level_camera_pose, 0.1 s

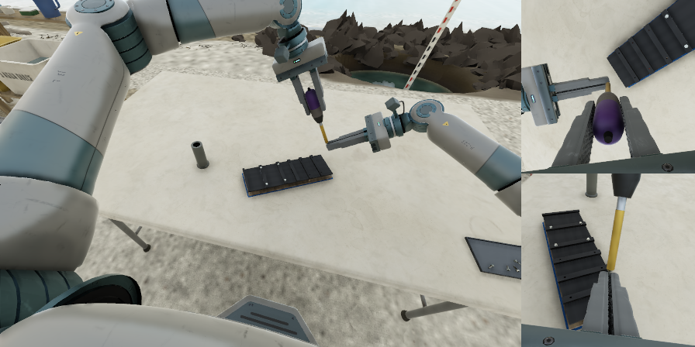R 239 465 511, -80 57 18, 22 0 97, 2. L 162 332 530, 45 89 -9, -86 46 21, 33. Base. Head 14 50. Camera 1335, 0 77 64, 100 0 0
R560616378420557518522500597002 L540583382545589491414546521033 B500500500 E500500

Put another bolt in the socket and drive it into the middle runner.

R560616377420557518522500597003 L540583382546589491414546521000 E499500
